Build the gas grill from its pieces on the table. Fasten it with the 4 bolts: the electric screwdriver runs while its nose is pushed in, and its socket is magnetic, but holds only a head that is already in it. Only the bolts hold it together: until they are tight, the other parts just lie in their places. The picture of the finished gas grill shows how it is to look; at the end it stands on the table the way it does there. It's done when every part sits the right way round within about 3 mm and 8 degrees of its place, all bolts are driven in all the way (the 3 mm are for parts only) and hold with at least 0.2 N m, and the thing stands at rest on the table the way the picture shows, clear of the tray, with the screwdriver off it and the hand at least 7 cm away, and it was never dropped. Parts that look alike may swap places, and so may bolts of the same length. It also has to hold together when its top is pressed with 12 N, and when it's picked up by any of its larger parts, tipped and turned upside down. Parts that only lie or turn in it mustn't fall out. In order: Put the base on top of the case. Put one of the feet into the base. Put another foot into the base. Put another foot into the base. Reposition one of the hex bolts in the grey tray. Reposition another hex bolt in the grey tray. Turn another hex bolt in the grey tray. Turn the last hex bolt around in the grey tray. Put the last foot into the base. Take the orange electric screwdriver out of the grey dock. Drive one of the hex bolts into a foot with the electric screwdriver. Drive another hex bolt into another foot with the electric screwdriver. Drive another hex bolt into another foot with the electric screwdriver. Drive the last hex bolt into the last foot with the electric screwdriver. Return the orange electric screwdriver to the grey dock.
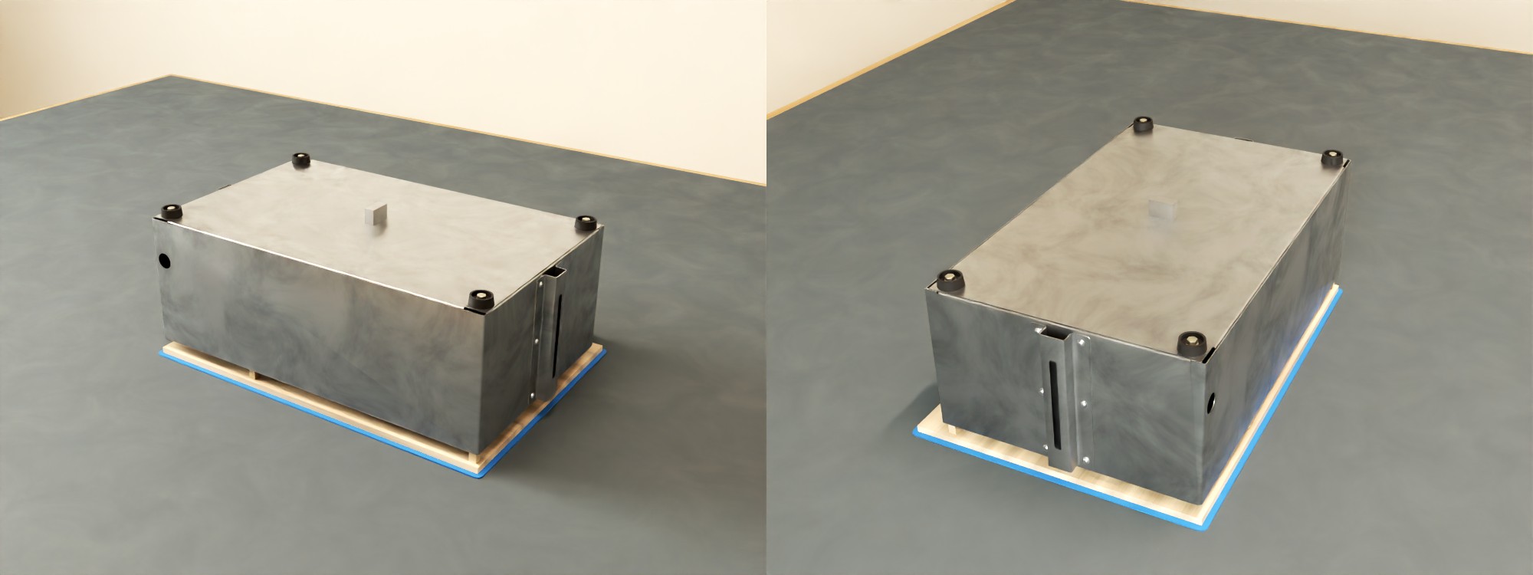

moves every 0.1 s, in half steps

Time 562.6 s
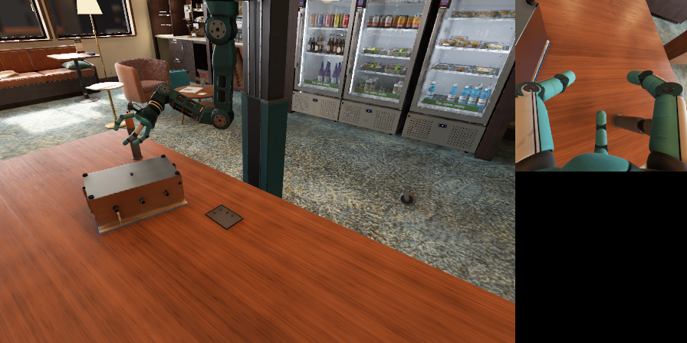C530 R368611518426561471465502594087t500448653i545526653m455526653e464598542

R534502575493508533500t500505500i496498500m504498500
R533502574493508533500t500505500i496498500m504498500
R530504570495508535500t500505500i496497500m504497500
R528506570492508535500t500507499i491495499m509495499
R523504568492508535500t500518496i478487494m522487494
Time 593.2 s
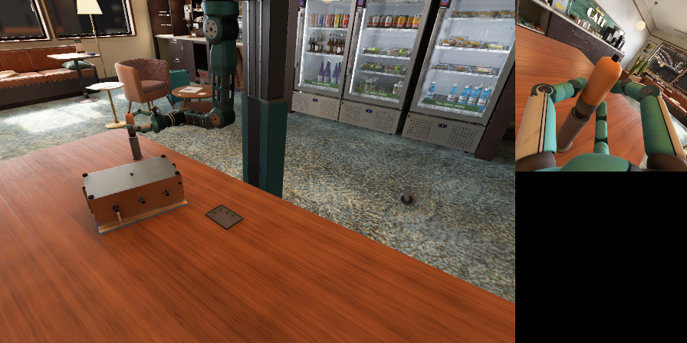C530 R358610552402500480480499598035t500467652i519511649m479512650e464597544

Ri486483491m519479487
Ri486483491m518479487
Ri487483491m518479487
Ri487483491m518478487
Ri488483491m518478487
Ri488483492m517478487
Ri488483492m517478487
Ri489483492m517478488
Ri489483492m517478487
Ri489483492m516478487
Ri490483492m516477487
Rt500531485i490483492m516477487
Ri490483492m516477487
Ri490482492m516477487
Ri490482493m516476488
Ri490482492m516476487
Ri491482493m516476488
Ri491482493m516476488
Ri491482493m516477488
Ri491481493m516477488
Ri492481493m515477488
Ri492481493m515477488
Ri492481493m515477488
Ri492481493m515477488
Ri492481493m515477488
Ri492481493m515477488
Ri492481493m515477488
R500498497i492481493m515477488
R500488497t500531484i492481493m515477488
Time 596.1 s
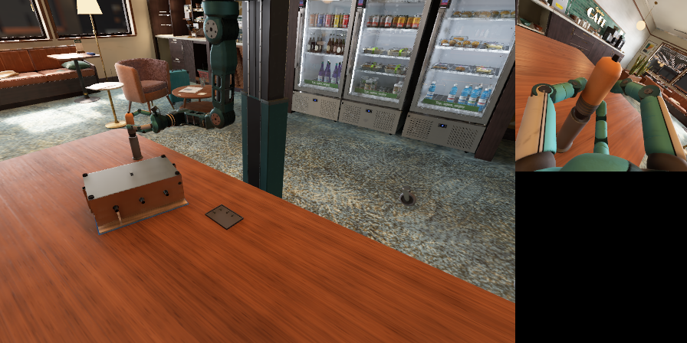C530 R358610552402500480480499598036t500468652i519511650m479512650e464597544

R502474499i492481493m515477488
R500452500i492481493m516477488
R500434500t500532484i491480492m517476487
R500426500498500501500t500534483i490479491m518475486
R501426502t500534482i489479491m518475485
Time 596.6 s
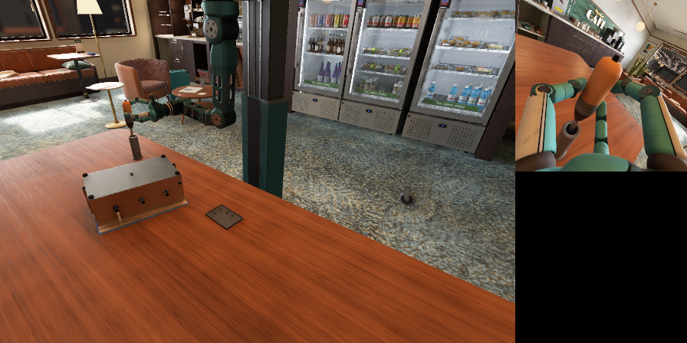C530 R358595552402500479479500598036t500468651i519511650m479512650e465598543

R500426500i490479491m518475485
R499424498i490479491m518475485
R500428487503498500500i490479491m517475486
R505436471510494500500i490478491m518475486
R508460443520490499500t500535482i490478491m518475485
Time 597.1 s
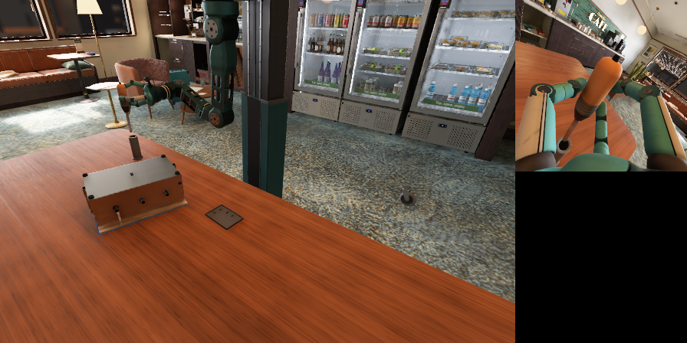C530 R358576547403502477477495597035t500468651i519511650m479512650e463597545

R511482420528486500500i490478491m518475485
R513494408531484501500i490478491m518475486
R514498405528482500500i490478491m518475486
R515498404527482502500i490478491m517475486
R517498405527482502500i490478491m517475486
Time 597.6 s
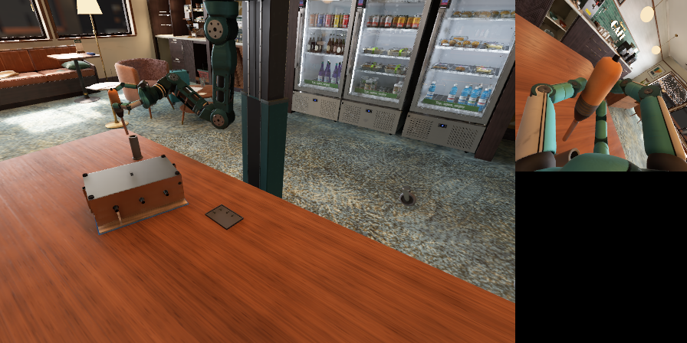C530 R362576521407510464463468587035t500468651i519511650m479512650e464598542

R515498406527482502500i490478491m517475486
R514498405527482502500i491478491m517475486
R515498404526482500500i491478491m517475486
R515496404526482500500i491478491m517475486
R517498405527484502500i491478492m517475486
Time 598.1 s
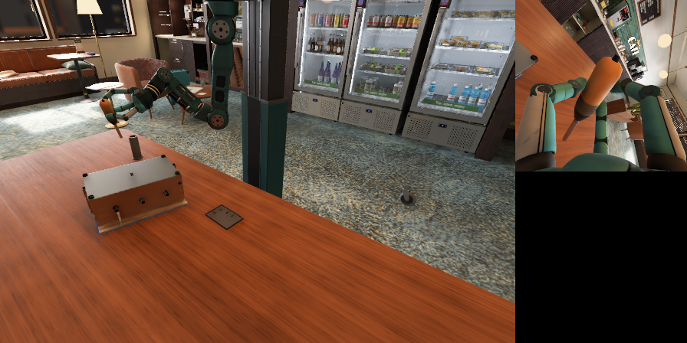C530 R366576494414519454451447570035t500468651i519511649m479512650e459597541

R518500404527484502500i491478492m517475486
R520500403527484502500i491478492m517475486
R521500404528484503500i491478491m517475486
R524500405525486503500i491478492m517476487
R524500405525486503500i491479492m517476487
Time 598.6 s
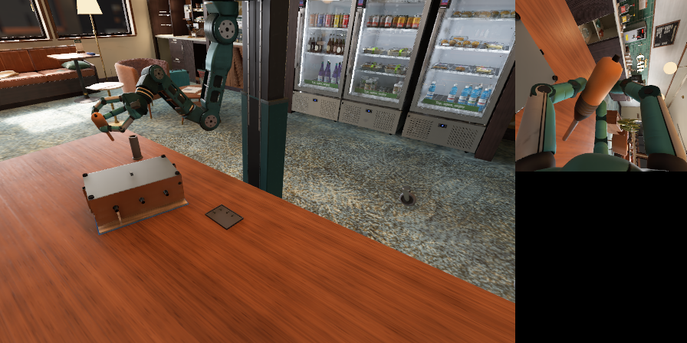C530 R372577467419529449445431547035t500468651i519511649m480512650e449595531

R524498405525486503500i491479492m517476487
R524498405524486501500i491479492m517476487
R522498409524486501500i491479492m516476487
R518498419521488501500i491479492m516476487
R515498442516492500500i492479492m516476487
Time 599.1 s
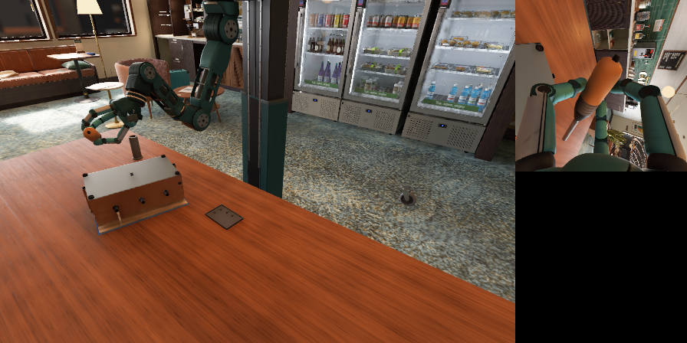C530 R378577443425540448442422524035t500468651i519511649m480512650e442589513

R513498464510494503500i492479492m516476487
R506498485506496501500i492479492m516476487
Ri492479492m516476487
R501498502i491479492m516476487
Ri491479492m516476487
Ri491479492m516476487
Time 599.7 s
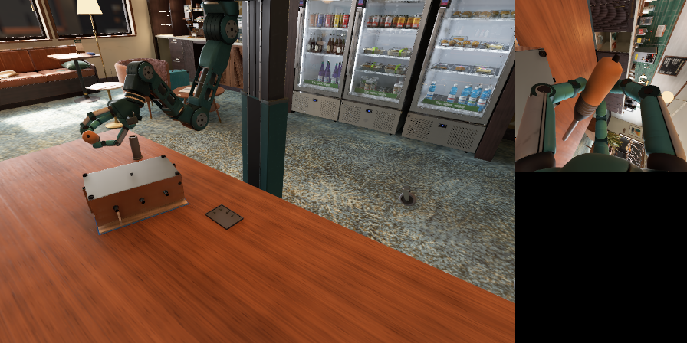C530 R379577440426541448442421520035t500468651i519511649m480512650e441587509

Ri491479492m516476487
Ri491479492m516476487
Ri491479492m516476487
Ri491479492m516476487
Ri491479492m516476487
Rt500534482i491479492m516476487
Ri491479492m516476487
Ri491479492m516476487
Rt500535482i491478492m516476487
Ri491478492m516476487
Ri491478492m516476487
Ri491478492m516476487
Ri491478492m516476487
Ri491478492m516476487
Ri491479492m516476487
Ri491479492m516476487
Ri491479492m516476487
Ri491479492m516476487
Ri491479492m516476488
Rt500534482i491479492m516476488
Ri491479492m516476488
Ri491479492m516476487
Ri492479492m516476487
Ri492479492m516476487
Ri492479492m516476487
Ri491479492m516476487
Ri491479492m516476487
Ri491479492m516476487
Ri491479492m516476487
Ri491479492m516476487
Ri491479492m516476487
Ri491479492m516476487
Ri491479492m516476487
Ri491479492m516476487
Ri491479492m516476487
Ri491479492m516476487
Ri491479492m516476487
Ri491479492m516476487
Ri491479492m516476487
Ri491479492m516476487
Ri491479492m516476487
Ri491479492m516476487
Ri491479492m516476487
Ri491479492m516476487
Ri491479492m516476487
Ri491479492m516476487
Ri491479492m516476487
Ri491479492m516476487
Ri491479492m516476487
Ri491479492m516476487
Ri491479492m516476487
Ri491479492m516476487
Ri491479492m516476487
Ri491479492m516476487
Ri491479492m516476487
Ri491479492m516476487
Ri491479492m516476487
Ri491479492m516476487
Ri491479492m516476487
Ri491479492m516476487
Ri491479492m516476487
Ri491479492m516476487
Ri491479492m516476487
Ri491479492m516476487
Ri491479492m516476487
Ri491479492m516476487
Ri491479492m516476487
Ri491479492m516476487
Ri491479492m516476487
Ri491479492m516476487
Ri491479492m516476487
Ri491479492m516476487
Ri491479492m516476487
Ri491479492m516476487
Ri491479492m516476487
Ri491479492m516476487
Ri491479491m516476487
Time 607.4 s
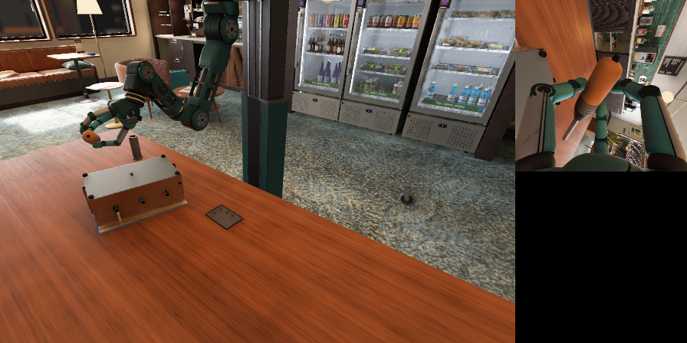C530 R380577440426541447442421520035t500468651i519511649m480512650e441587509

Ri491479491m516476487
Ri491479492m516476487
Ri491478492m516476487
Rt500535482i491478492m516476487
Ri491478492m516476487
Ri491478492m516476487
Ri491478492m516476487
Rt500534482i491479492m516476487
Ri492479491m515476487
Ri492479491m515477487
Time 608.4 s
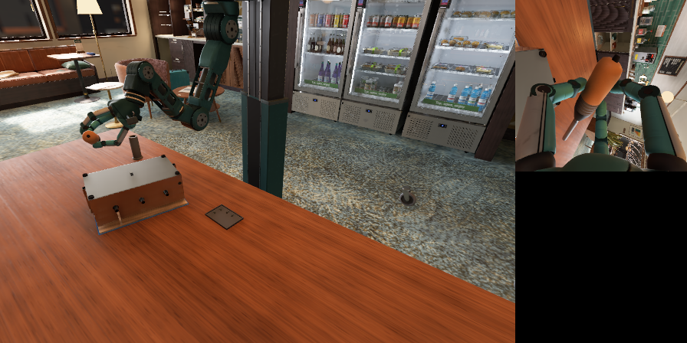C530 R380577440426541447442421520035t500468651i519511649m480512650e441587509

Ri491479491m515476487
Rt500535482i491478492m516476487
Rt500535481i491478491m516476486
Ri491478491m516475486
Ri491478491m516476486
Rt500536481i491478492m516476487
Ri491478491m516475486
Ri491478491m516475486
Ri491478491m516475486
Ri491478492m516475487
Ri491478492m516476487
Ri491478492m516476487
Ri491478491m516476486
Ri491478491m516476486
Ri491478491m516476487
Rt500535481i491478491m516476487
Ri491478492m516476487
Ri491478492m516476487
Ri491478491m516475486
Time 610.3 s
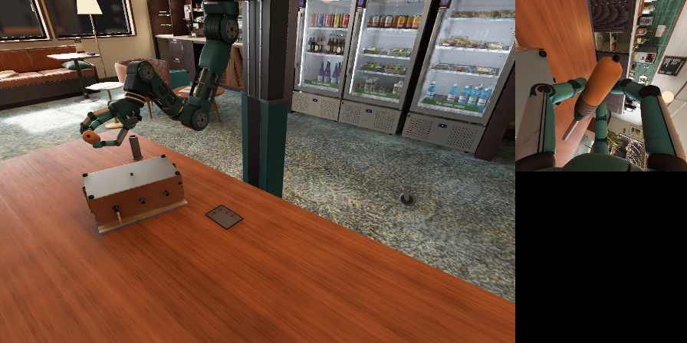C530 R380577440426541447442421520035t500468651i519511649m480512650e441587509

Rt500536481i491478491m516475486
Ri491478491m516475487
Ri491478492m516475487
Ri491478492m516476487
Ri491478492m516476487
Ri491478491m516476487
Ri491478491m516476487
Rt500535481i491478491m516476487
Ri491478491m516476487
Ri491478491m516476487
Rt500536481i491478492m516476487
Ri491478491m516475486
Ri491478491m516475486
Ri491478491m516476487
Ri491478491m516476487
Ri491478491m516476487
Ri491478492m516476487
Ri491478492m516476487
Ri491478491m516476487
Rt500535481i491478491m516476487
Ri491478491m516476487
Ri491478491m516476487
Rt500536481i491478491m516476487
Ri491478491m516475486
Ri491478491m516475486
Ri491478492m516476487
Ri491478492m516476487
Ri491478491m516476487
Ri491478491m516476487
Ri491478491m516476487
Rt500535481i491478491m516476487
Ri491478491m516476487
Ri491478491m516476487
Rt500536481i491478492m516475487
Ri491478491m516475486
Ri491478491m516475486
Ri491478491m516476487
Ri491478491m516476487
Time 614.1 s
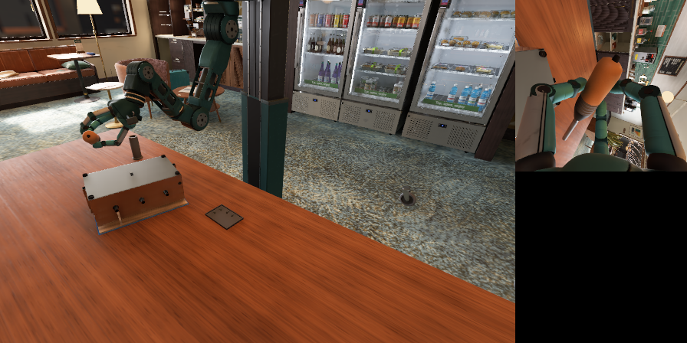C530 R380577440426541447442421520034t500468651i519511649m480512650e441587509

R506500498499502498500i491478491m516476487
R517502492498502494500i491478492m516476487
R532506482497504487500i491478492m516476487
R553512471497508480500i491478491m516476487
R568518464496510472500i491478491m516476487
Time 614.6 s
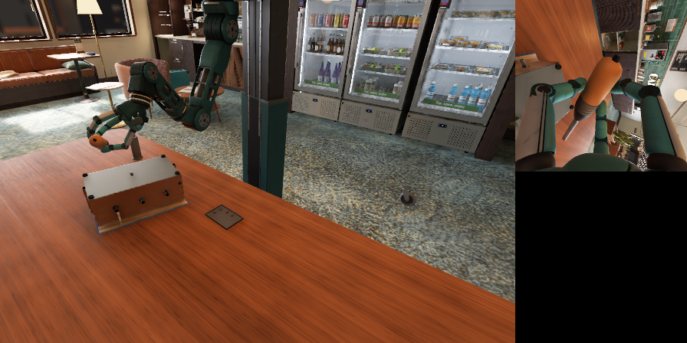C530 R389580435429549450434429525034t500468651i519511649m480512650e443586507

R577518459495510468500t500535481i491478491m516476487
R579516458494512467500i491478491m516476487
R576514460494512469500i491478492m516476487
R574516462495512468500t500536481i491478492m516476487
R575518463494512467500i491478491m516475486
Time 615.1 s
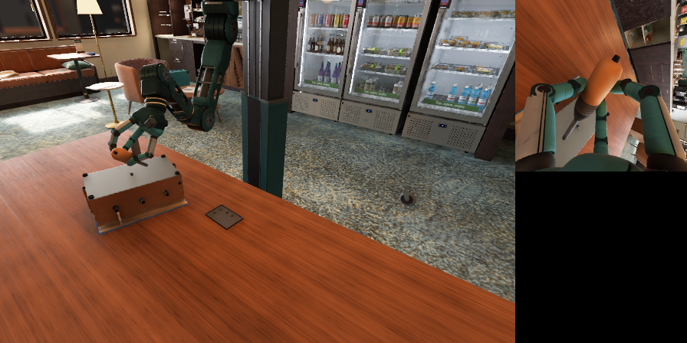C530 R410586424441567455420453537034t500468651i519511649m480511650e449585500

R575526466494510467500i491478491m516475486
R575536469492510468500i491478491m516476487
R573546476494510469500i491478492m515476487
R569556481492508471500i491478492m515476487
R567564485490508472500i491478492m515476487
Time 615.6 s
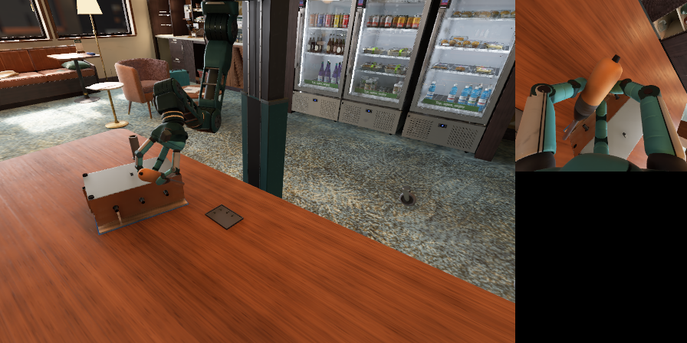C530 R431599416458579455414481547034t500468651i519511649m480511650e455587501

R565568489490506472500i491478491m515476487
R561570493490506472500i491478491m515476487
R559572494490508472500t500535481i491478491m515476487
R555568495492508473500i491478491m515476487
R546562497494506477500i491478492m515476487
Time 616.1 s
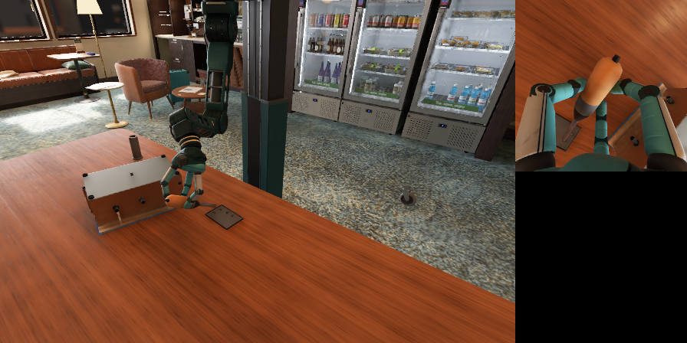C530 R448619414476585452416507554034t500467651i518511649m480511650e461592511

R531552501495504484500t500536481i491478492m515476487
R514538504497502492500i491478492m515476487
R502526503i491478491m515476487
R500524503i491478491m515476487
R502518506i491478491m515476487
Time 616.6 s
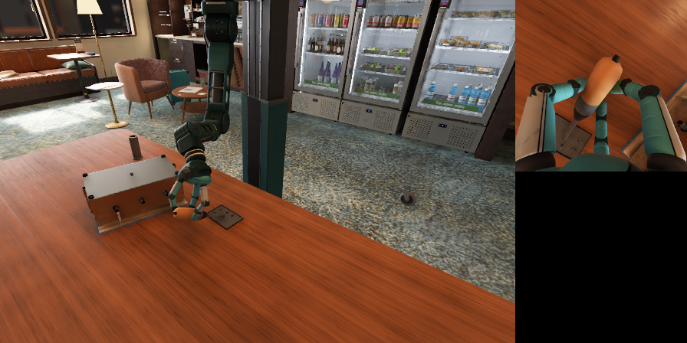C530 R451629414480585451418512556034t500468651i518511649m481511650e462593516

R503508508t500535481i491478491m515476487
R504500505i491478491m514476488
Ri491478491m514477488
Ri491478491m514476488
Rt500536481i491478491m514476488
Ri491478491m514476488
Ri491478491m514476488
Ri491478491m514476488
Ri491478491m514476488
Ri491478491m514476488
Ri491478491m514476488
Ri491478491m514477488
Ri491478491m514477488
Ri491478491m514477488
Ri491478491m514477488
Ri491478491m514477488
Ri491478491m514477488
Ri491478491m514477488
Ri491478491m514477488
Ri491478491m514477489
Ri491478491m514477489
Ri491478491m514477489
Ri490478491m514477489
Ri490478491m514477489
Ri490478491m514477489
Rt500535481i490478491m514477489
Ri490478491m514477489
Ri490478491m514477489
Ri490478491m514477489
Ri490478491m514477489
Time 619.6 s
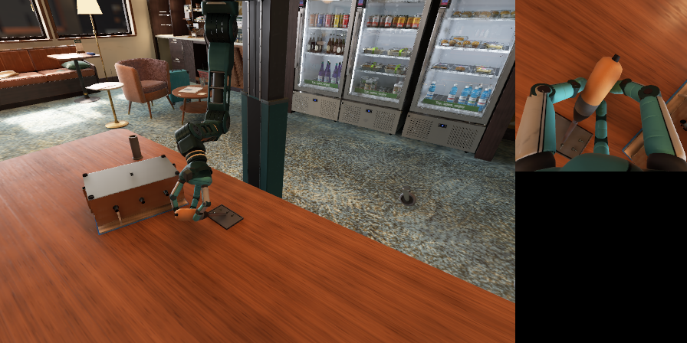C530 R451629415480585451418512555034t500467651i519511649m481511649e462594517

Ri490478491m514477489
Ri490478491m514477489
Ri490478491m514477489
Ri490478490m514477488
Ri490478490m514477488
Ri490478491m514477489
Ri490478491m514477489
Ri490478491m514477489
Ri490478491m514477489
Ri490478490m513477489
Ri490478490m513477489
Ri490478490m513477489
Ri490478490m513477489
Ri490478491m514477489
Ri490478491m514477489
Ri490478490m514477489
Ri490478490m513477489
R500498503i490478490m513477489
R502498506i490478490m513477489
R502498509i490478490m513477489
R502498509t500536481i490477490m514477489
R502498506i490477491m514477489
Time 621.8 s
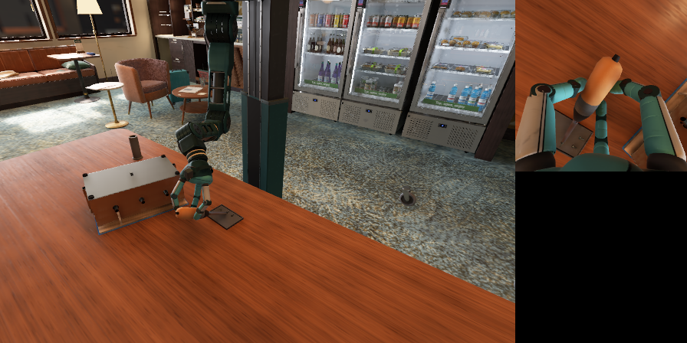C530 R452629417480585451418512555034t500467651i518511649m481511649e462594518

R504498505i490477491m514477489
R505498506i490478490m513477489
R503498508i490478490m513477489
R503498508t500535481i490478490m513477489
R505498509i490478490m513477489
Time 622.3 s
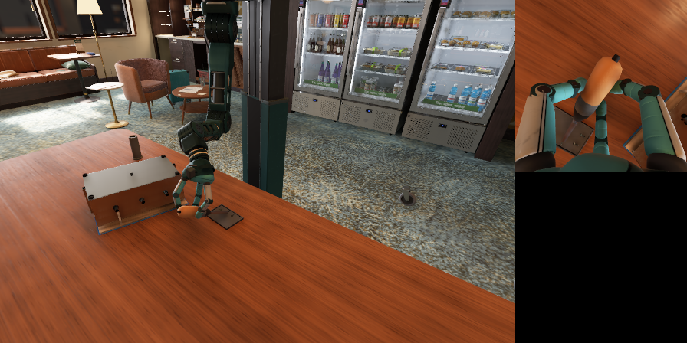C530 R453629418480585451418512555034t500467651i518511649m481511649e463595520

R506500508i490478490m513477489
R505500506i490478490m513477489
R505498506i490478490m513477489
R505498506i490478490m513477489
R505500506i490478490m513477489
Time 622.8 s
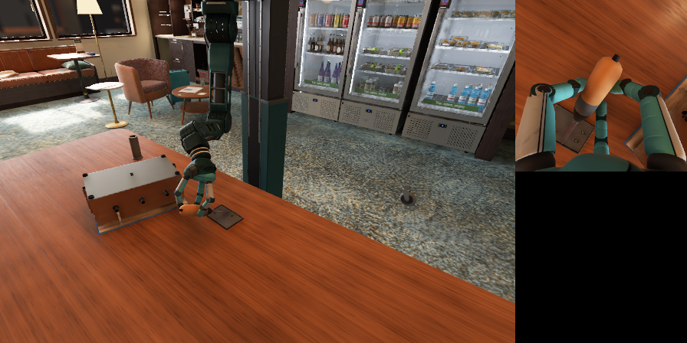C530 R454629419480585451418512556034t500467651i518511649m481511649e464595521

R501498502i490478490m513477489
R500500500i490478490m513477489
Ri490478490m513477489
Ri490478490m513477489
Ri490478490m513477489
Ri490478490m513477489
R501498502i490478490m513477489
Ri490478490m513477489
Ri490478490m513477489
Ri490478490m513477489
Ri490478490m513477489
Ri490478490m513477489
R502500503i490478490m513477489
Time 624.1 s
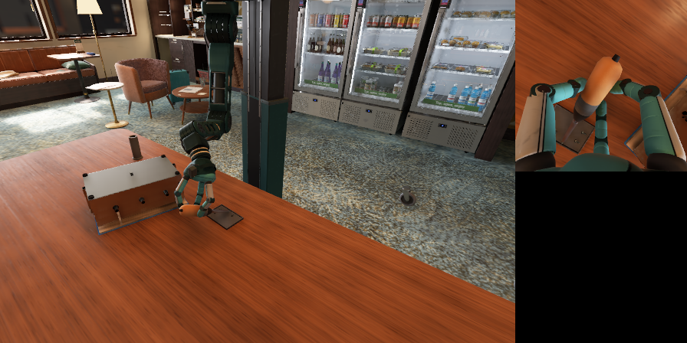C530 R454629419480585451418512556034t500467651i518511649m481511649e463595521

R501502502500500497500i490478490m513477489
R499510498506500495500i490478490m513477489
R495516494511500491500i490478490m513477489
R495520494513500490500t500536481i490478490m513477489
R496516495509500493500i490478490m513477489
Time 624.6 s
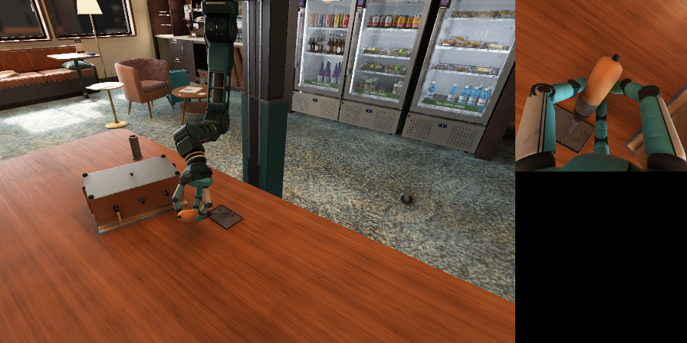C530 R453633418485589458419513556034t500467651i518511649m481511649e462594517

R497506500505500496500i490478490m513477489
Ri490478490m513477489
R501496502i490478490m513477489
R499494498i490478490m513477489
R494490492t500535481i490478490m513477489
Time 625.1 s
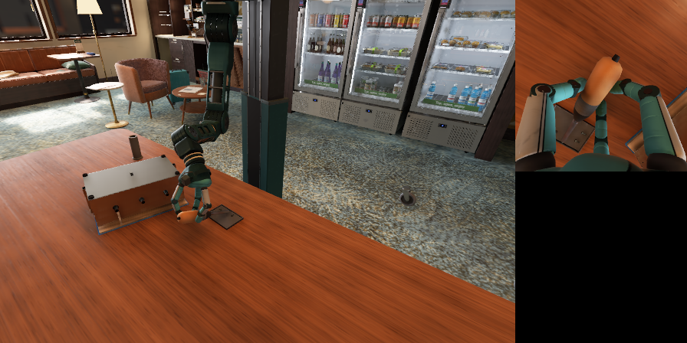C530 R452633417486590459419513557034t500467651i518511649m481511649e461593515

R490484487i490478491m513477489
R488482484i490478491m513477489
R489486486t500536481i490478491m513477489
R494492492i490478491m513477489
Ri490478491m513477489
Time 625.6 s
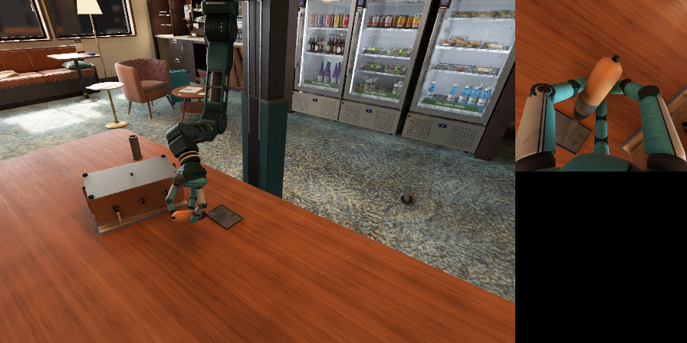C530 R450630414486590459419513557034t500467651i518510649m481511649e460592511

Ri490478491m513477489
R501496502502500499500i490478491m513477489
Ri490478491m513477489
Ri491478491m513477489
Ri491478491m513477489
Ri491478491m513477489
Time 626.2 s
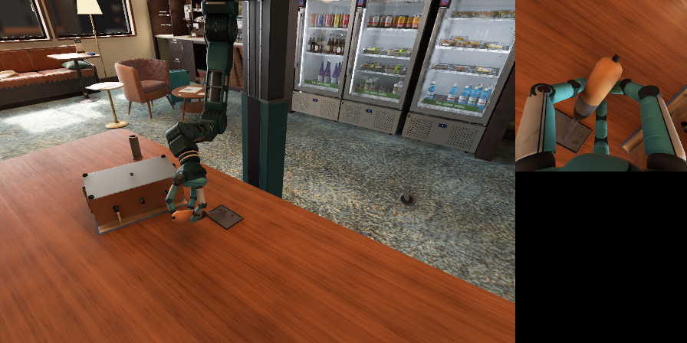C530 R450630414486590459419513557034t500467651i518510649m481511649e460592511

Ri491478491m513477489
Ri491478491m513477489
Ri491478491m513477489
Ri491478491m513477489
Ri491478491m513477489
Ri491478491m513477489
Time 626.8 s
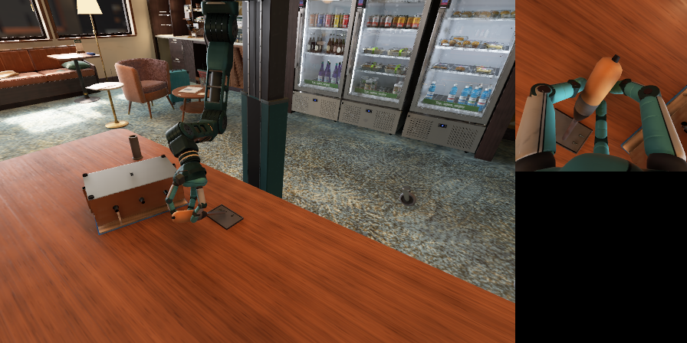C530 R450630414486590459419513557034t500467651i518510649m481511649e460592511

Ri491478491m513477489
Ri491478491m513477489
Ri491478491m513477489
Ri491478491m513477489
Ri491478491m513477489
Ri491478491m513477489
Ri491478491m513477489
Ri491478491m513477489
Ri491478491m513477489
Ri491478491m513477489
Ri491478491m513477488
Ri491478491m513477488
Ri491478491m513477489
Ri491478491m513477489
Ri491478491m513477488
Ri491478491m513477488
Ri491478491m513477488
Ri491478491m513477489
Ri491478491m513477489
Ri491478491m513477488
Ri491478491m513477488
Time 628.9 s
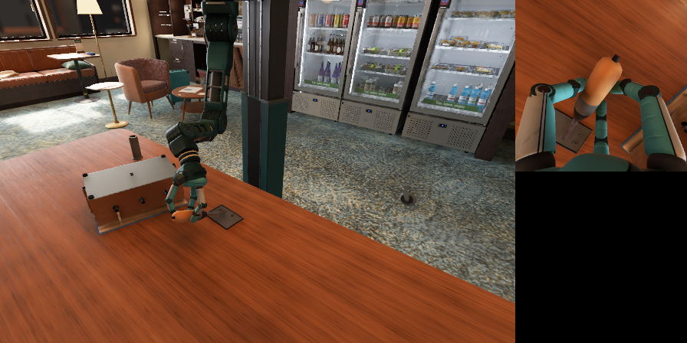C530 R450630414486590459419513557034t500467651i518510649m481511649e460592511

Ri491478491m513477488
Ri491478491m513477488
Ri491478491m513477488
Ri491478491m513477488
Ri491478491m513477489
Ri491478491m513477489
Ri491478491m513477488
Ri491478491m513477488
Ri491478491m513477488
Ri491478491m513477488
Ri491478491m513477488
Ri491478491m513477488
Ri491478491m513477488
Ri491478491m513477488
Ri491478491m513477488
Ri491478491m513477488
Ri491478491m513477488
Ri491478491m513477488
Ri491478491m513477488
Ri491478491m513477488
Ri491478491m513477488
Ri491478491m513477488
Ri491478491m513477488
Ri491478491m513477488
Ri491478491m513477488
Ri491478491m513477488
Ri491478491m513477488
Ri491478491m513477488
Ri491478491m513477488
Ri491478491m513477488
Ri491478491m513477488
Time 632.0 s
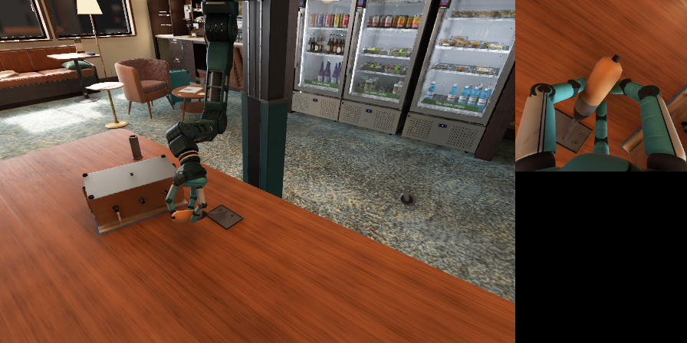C530 R450630414486590459419513557034t500467651i518510649m481511649e460592511

Ri491478491m513477488
Ri491478491m513477488
Ri491478491m513477488
Ri491478491m513477488
Ri491478491m513477488
Ri491478491m513477488
Ri491478491m513477488
Ri491478491m513477488
Ri491478491m513477488
Ri491478491m513477488
Ri491478491m513477488
Ri491478491m513477488
Ri491478491m513477488
Ri491478491m513477488
Ri491478491m513477488
Ri491478491m513477488
Ri491478491m513477488
Ri491478491m513477488
Ri491478491m513477488
Ri491478491m513477488
Ri491478491m513477488
Ri491478491m513477488
Ri491478491m513477488
Ri491478491m513477488
Ri491478491m513477488
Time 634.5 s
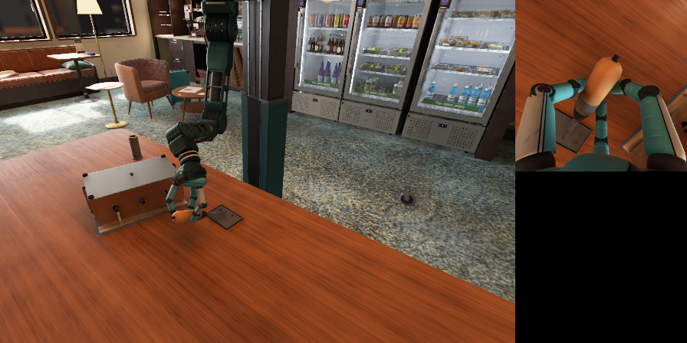C530 R450630414486590459419513557034t500467651i518510649m481511649e460592511

Ri491478491m513477488
Ri491478491m513477488
Ri491478491m513477488
Ri491478491m513477488
Ri491478491m513477488
Ri491478491m513477488
Ri491478491m513477488
Ri491478491m513477488
Ri491478491m513477488
Ri491478491m513477488
Ri491478491m513477488
Ri491478491m513477488
Ri491478492m513477489
Ri491478492m513477489
Ri491478491m513477488
Ri491478491m513477489
Ri491478491m513477489
Ri491478491m513477489
Ri491478491m513477488
Ri491478491m513477488
Ri491478491m513477489
Ri491478491m513477489
Ri491478491m513477489
Ri491478491m513477488
Ri491478491m513477488
Ri491478491m513477489
